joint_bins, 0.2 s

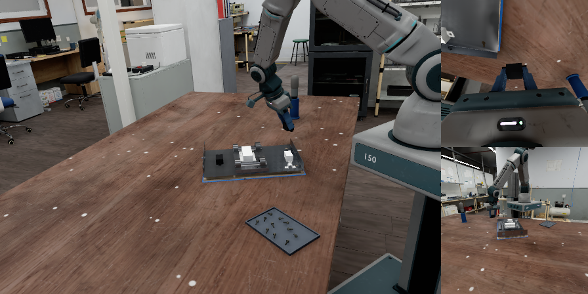R joints 50 48 -33 108 4 41 -65, 97 -453 78, -40 10 -91, -24 -97 0, 33. Torso joints 523. Base. Camera 864 394 497, -45 -80 -40, -85 52 -7

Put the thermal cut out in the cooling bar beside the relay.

109 130 125 125 139 144 150 64 127 128 128 128
